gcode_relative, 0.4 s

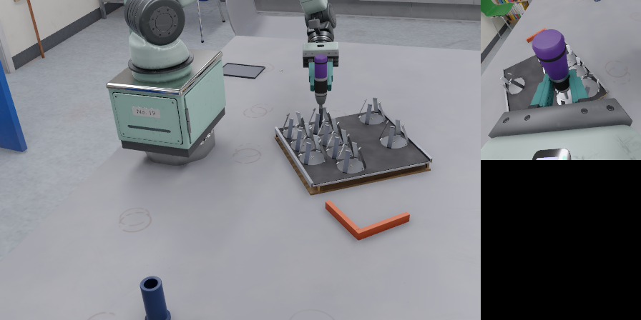R 361 146 157, 22 -84 -50, -97 -25 0, 32. Camera 714 -1230 812, -34 78 -52, 93 36 -7

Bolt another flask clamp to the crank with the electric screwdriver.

G91 G1 X-0.9 Y3.1 Z0.2 A0.0 B0.0 C0.0 S0.0
